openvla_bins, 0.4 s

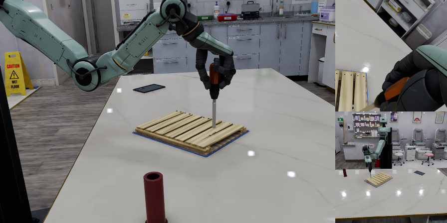R 142 -87 1017, 5 95 32, 96 -13 24, 19, tips 18 37 148, 31 74 149, 8 76 150, -14 52 67. Base. Camera 445, -5 -95 -32

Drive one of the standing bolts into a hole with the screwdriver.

130 134 134 128 126 127 7 128 128 128 128 128 128 128 128 128 128 128 128 128 128 128
